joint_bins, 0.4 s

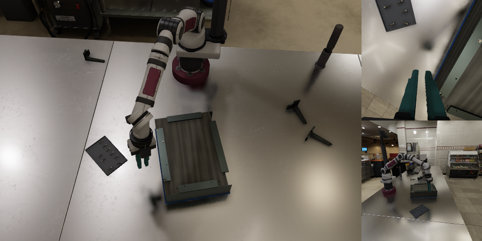R joints 13 52 63 -21 69 -60, 537 -131 125, 12 -6 -99, -48 87 -11, 13. Camera 981 36 1108, -54 -5 -84, -8 100 0

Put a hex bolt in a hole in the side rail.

142 122 148 135 105 177 40
